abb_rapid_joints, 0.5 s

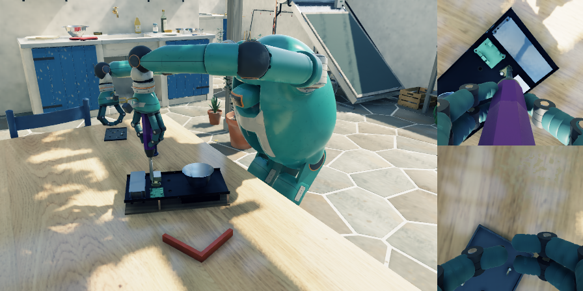R joints 61 71 -31 72 93 -89 -4, 541 -409 70, 0 31 -95, 97 23 7, 4, tips 0 -11 130, 12 10 131, -12 10 131. L joints 118 49 -87 78 -75 86 -11, 571 108 196, -1 1 -100, 42 -91 -1, 23, tips 0 20 145, 12 -20 146, -12 -20 146. Torso joints 423. Base. Camera 892 1031 590, -48 -78 -39, -86 52 1
T_ROB_R: MoveAbsJ [60.7,70.8,-30.8,71.9,93.1,-89.5,-4.3], vmax, fine, tool0;
T_ROB_R: g_MoveTo 3.7;
T_ROB_R: Set_thumb [0.0,-10.9,129.5];
T_ROB_R: Set_index [11.5,9.8,130.6];
T_ROB_R: Set_middle [-11.5,10.1,131.0];
T_ROB_L: MoveAbsJ [118.5,48.5,-86.9,77.9,-75.1,86.4,-11.1], vmax, fine, tool0;
T_ROB_L: g_MoveTo 22.6;
T_ROB_L: Set_thumb [0.0,19.8,145.0];
T_ROB_L: Set_index [11.5,-20.2,146.2];
T_ROB_L: Set_middle [-11.5,-19.6,146.0];
Set_torso [422.7];
Set_base [0.0,0.0,0.0];

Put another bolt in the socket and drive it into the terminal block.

T_ROB_R: MoveAbsJ [59.7,73.7,-37.9,69.8,80.7,-84.8,-28.3], vmax, fine, tool0;
T_ROB_R: g_MoveTo 3.5;
T_ROB_R: Set_thumb [0.0,-11.0,129.6];
T_ROB_R: Set_index [11.5,9.6,130.5];
T_ROB_R: Set_middle [-11.5,9.5,131.1];
T_ROB_L: MoveAbsJ [118.4,48.5,-86.9,77.9,-75.1,86.4,-11.1], vmax, fine, tool0;
T_ROB_L: g_MoveTo 7.7;
T_ROB_L: Set_thumb [0.0,5.8,139.9];
T_ROB_L: Set_index [11.5,-9.2,142.2];
T_ROB_L: Set_middle [-11.5,-9.6,143.0];
Set_torso [423.6];
